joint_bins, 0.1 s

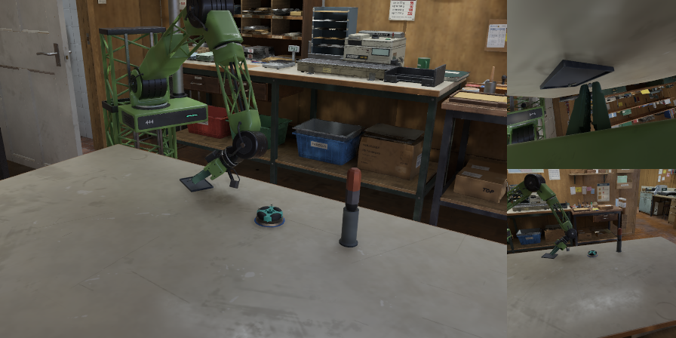R joints 2 58 97 -35 75 -20, 761 -162 23, -61 -53 -59, 66 -75 -2, 6. Torso joints 607. Base. Camera 2041 -807 599, -77 53 -35, 57 82 0

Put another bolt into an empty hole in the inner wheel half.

129 125 123 134 129 112 0 128 128 128 128
